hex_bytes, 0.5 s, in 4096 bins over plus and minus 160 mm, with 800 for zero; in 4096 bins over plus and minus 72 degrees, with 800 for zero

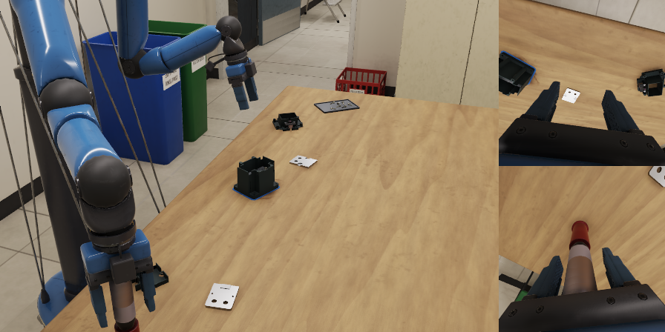R -205 584 640, 3 100 -8, 89 1 45, 66. L -11 565 1523, 25 96 -10, 36 0 93, 70. Base. Camera 737, -1 46 89, 100 2 0

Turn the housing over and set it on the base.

80D80C51C8008008004CA800800800800800800408800800800
